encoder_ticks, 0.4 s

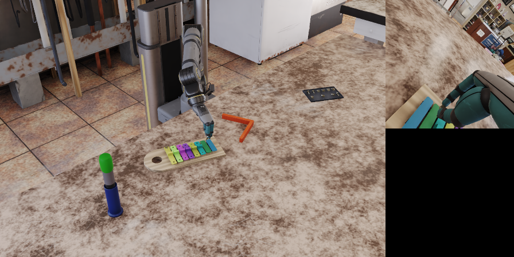R joints 30 5 -13 95 23 47 -33, 445 -260 75, 3 4 -100, 95 -33 2, 0, tips 12 29 104, 13 47 105, 5 36 60. Torso joints 261. Base. Camera 1356 -1071 967, -63 52 -58, 65 76 -3
2384,2105,1901,3127,2311,2588,1673,0,12,29,104,13,47,105,5,36,60,261,0,0,2048

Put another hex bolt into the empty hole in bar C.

2441,2209,1858,3008,2337,2607,1684,0,13,32,104,14,46,106,5,36,61,261,0,0,2048
